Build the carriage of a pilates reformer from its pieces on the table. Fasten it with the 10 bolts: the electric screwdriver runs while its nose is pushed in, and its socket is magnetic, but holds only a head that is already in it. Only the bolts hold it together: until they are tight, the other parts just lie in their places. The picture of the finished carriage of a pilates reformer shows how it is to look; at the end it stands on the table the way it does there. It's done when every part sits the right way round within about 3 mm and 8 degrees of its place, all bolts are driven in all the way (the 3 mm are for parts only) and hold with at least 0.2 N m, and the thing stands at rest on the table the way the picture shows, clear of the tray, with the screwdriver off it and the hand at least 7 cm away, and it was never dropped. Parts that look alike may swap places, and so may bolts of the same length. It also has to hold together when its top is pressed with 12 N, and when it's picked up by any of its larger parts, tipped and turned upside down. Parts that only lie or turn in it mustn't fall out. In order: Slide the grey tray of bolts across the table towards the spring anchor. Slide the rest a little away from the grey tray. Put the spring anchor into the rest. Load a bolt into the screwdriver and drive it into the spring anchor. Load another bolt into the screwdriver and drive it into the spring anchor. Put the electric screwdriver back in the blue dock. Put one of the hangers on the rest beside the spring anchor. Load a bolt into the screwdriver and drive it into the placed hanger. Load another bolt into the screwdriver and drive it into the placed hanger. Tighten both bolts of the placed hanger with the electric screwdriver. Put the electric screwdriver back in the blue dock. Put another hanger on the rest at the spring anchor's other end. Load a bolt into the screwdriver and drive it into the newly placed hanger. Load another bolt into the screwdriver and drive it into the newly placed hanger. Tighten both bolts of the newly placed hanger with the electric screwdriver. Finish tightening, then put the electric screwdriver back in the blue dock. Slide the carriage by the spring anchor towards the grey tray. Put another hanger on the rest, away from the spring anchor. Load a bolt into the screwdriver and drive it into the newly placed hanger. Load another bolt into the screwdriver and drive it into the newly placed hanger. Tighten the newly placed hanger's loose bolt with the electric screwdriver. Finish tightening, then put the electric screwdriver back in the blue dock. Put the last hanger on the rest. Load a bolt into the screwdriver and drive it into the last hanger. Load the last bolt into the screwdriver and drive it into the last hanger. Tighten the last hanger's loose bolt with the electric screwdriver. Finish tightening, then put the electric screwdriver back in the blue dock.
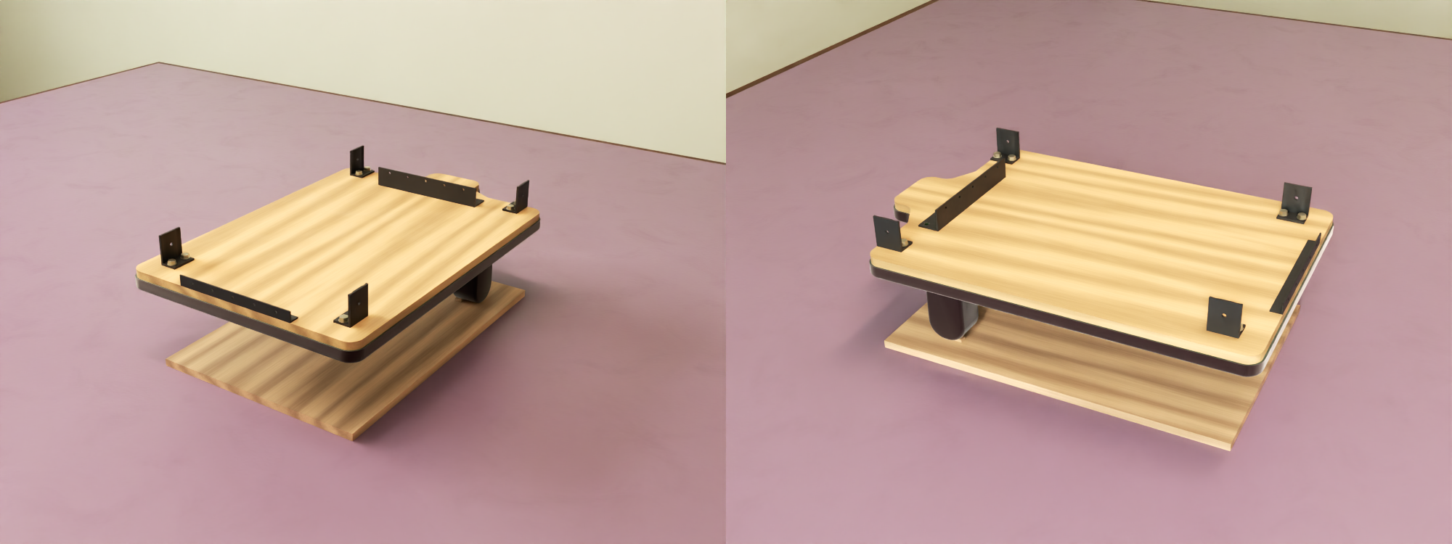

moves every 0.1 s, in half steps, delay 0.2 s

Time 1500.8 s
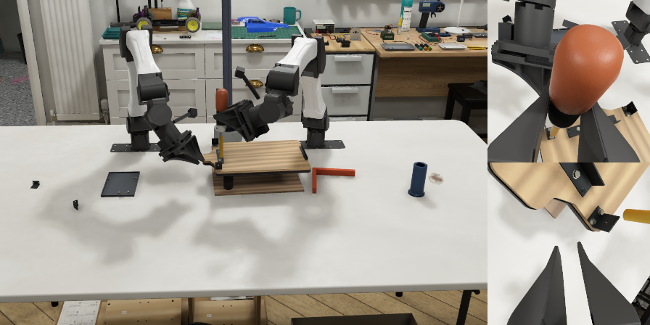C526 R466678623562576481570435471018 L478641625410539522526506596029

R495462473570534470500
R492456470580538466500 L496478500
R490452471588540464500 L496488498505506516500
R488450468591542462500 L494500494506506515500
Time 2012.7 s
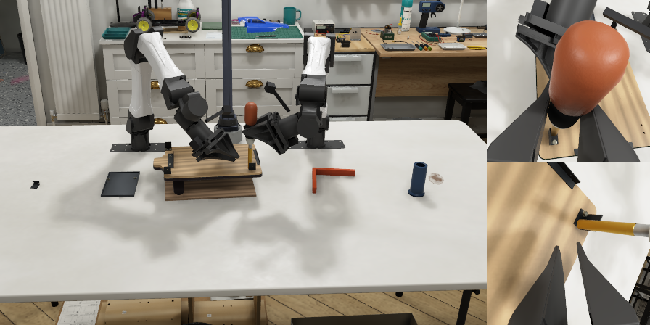C526 R492675624570567475557427462017 L498650620409540508509499600029

hold
hold
hold
hold
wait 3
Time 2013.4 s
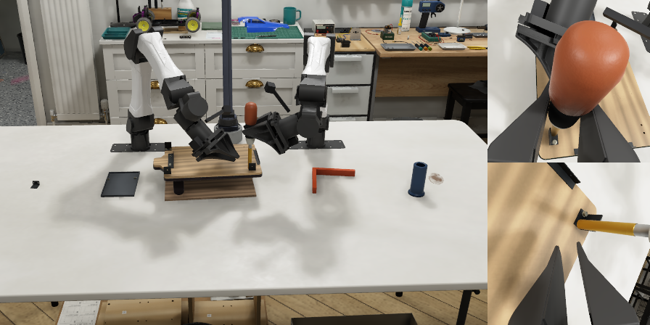C526 R492675624570567475557427462017 L498650620409540508509499600029

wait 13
L498480501493500504500
L500532493505498492500
L501566490512498486500
L504584491516498479500
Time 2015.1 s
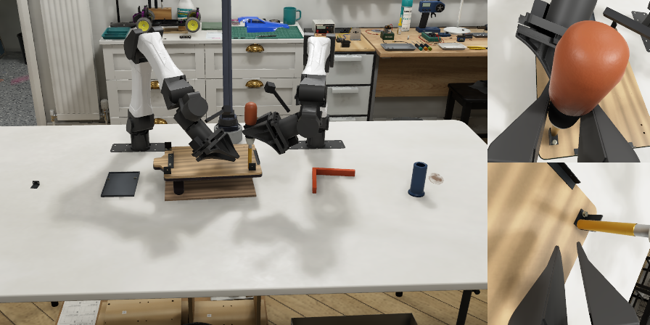C526 R492675624570567475557427462017 L498650620409540508509499600029

L504590491517498478500
hold
hold
L505580492
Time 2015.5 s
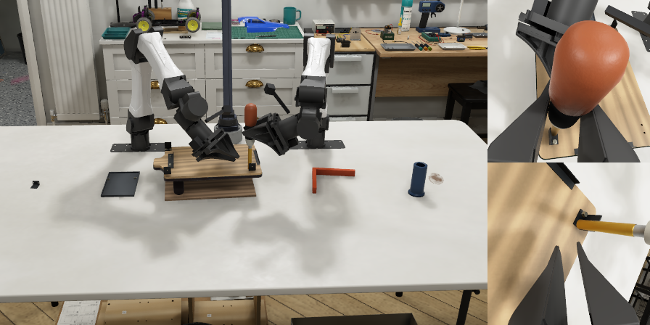C526 R492675624570567475557427462017 L497652620409541509508498600029

L503542498507500489500
L504472507493502504500
L503438512487502513500
L501434513487502513500
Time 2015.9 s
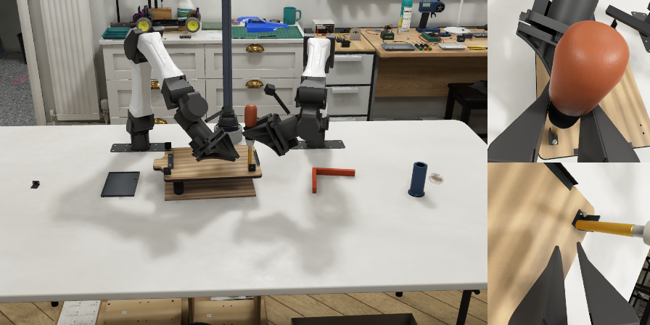C526 R492675624570567475557427462017 L497652620409541509508498600029

L499438514486502511500
hold
hold
hold
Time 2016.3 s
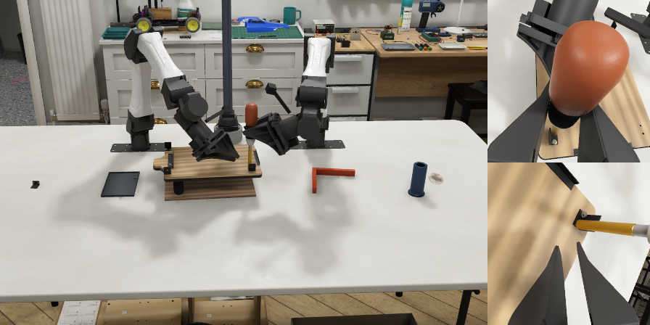C526 R492675624570567475557427462017 L498650620408539509508498600029

hold
hold
hold
hold
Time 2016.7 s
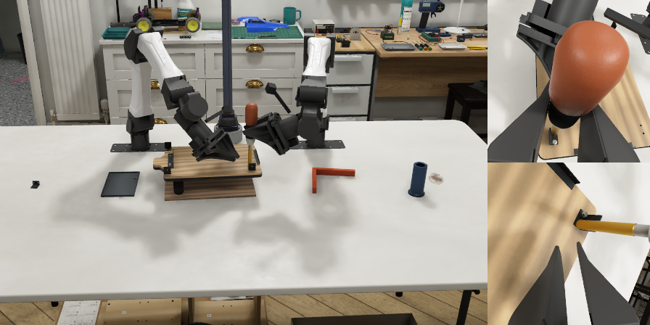C526 R492675624570567475557427462017 L498650620408539509508498600029

hold
hold
hold
hold
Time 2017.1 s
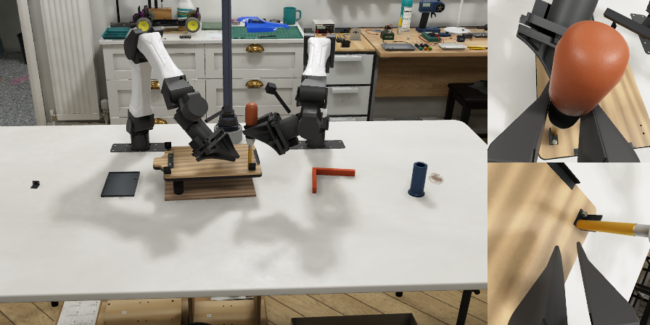C526 R492675624570567475557427462017 L498650620408539509508498600029

hold
hold
L499456510488502507500
L499500503498500497500
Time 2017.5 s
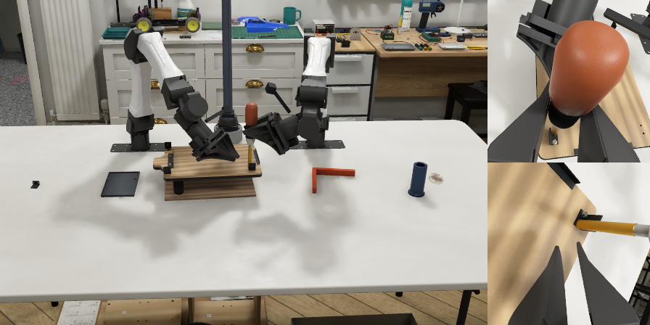C526 R492675624570567475557427462017 L498650620408539509508498600029

L501548497508500486500
L501572495513498478500
L504588495515498475500
L504588495
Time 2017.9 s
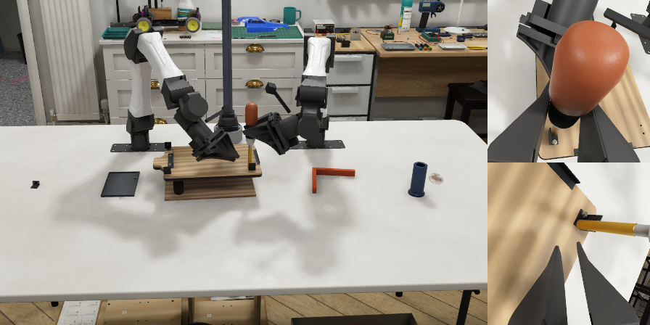C526 R492675624570567475557427462017 L498650620409540508508498600029

L505576497513498478500
L499514503500500493500
L494454510489502509500
L494440513487502513500
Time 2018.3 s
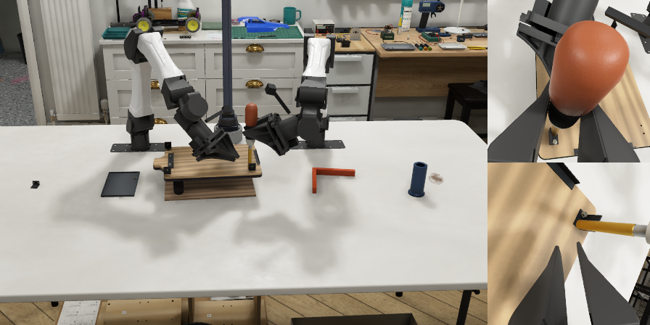C526 R492675624570567475557427462017 L498651620409540509508497600029

L495440512486502511500
hold
hold
L495448512
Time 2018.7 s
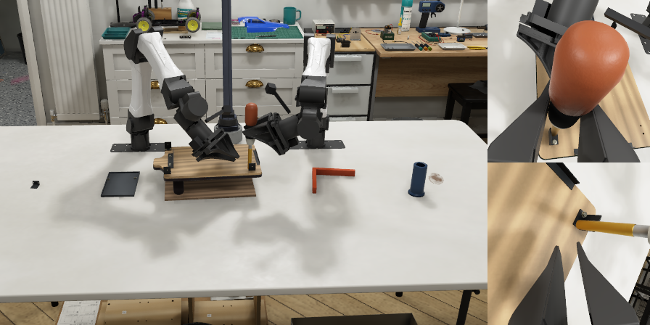C526 R492675624570567475557427462017 L498650620408539509509498600029

hold
hold
hold
hold
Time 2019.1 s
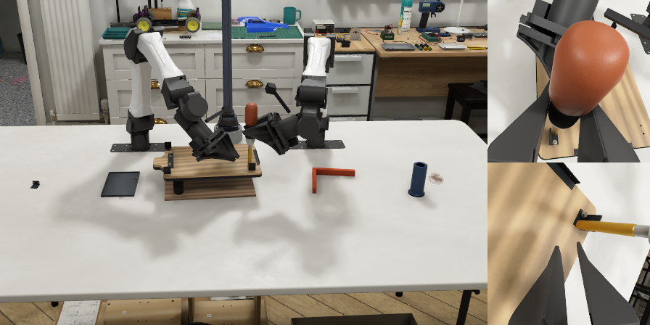C526 R492675624570567475557427462017 L498650620408539509508498600029

hold
hold
hold
hold
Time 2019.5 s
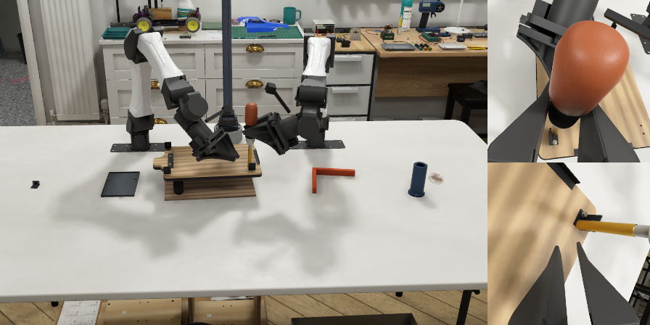C526 R492675624570567475557427462017 L498650620408539509508498600029

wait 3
L496466509490502506500
L497514499500500496500
L500558493507498484500
L502580492513498478500
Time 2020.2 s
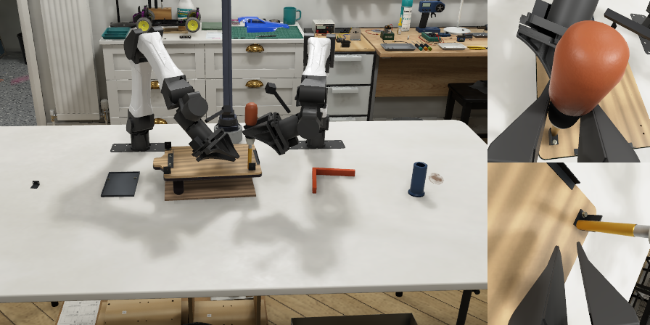C526 R492675624570567475557427462017 L498650620408539509508498600029

L505590492515498475500
L505590492
L504564495509500480500
L502496503496502498500
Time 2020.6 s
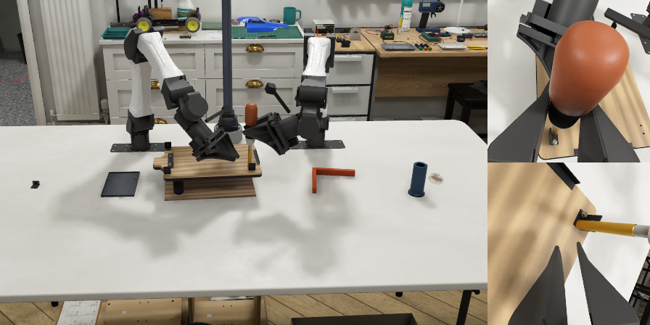C526 R492675624570567475557427462017 L497651620409540509508497600029

L500444512487502510500
L501436513484502512500
L498438513
hold
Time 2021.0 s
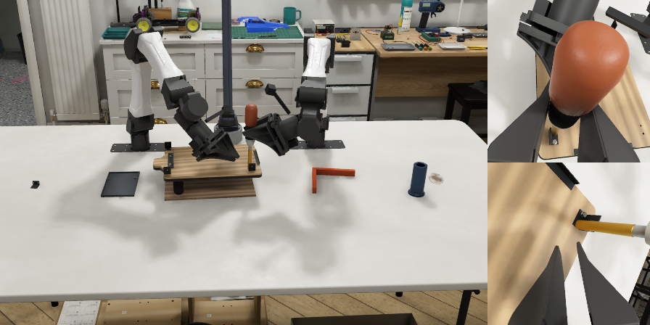C526 R492675624570567475557427462017 L498651620409540509508497600029

hold
hold
hold
hold
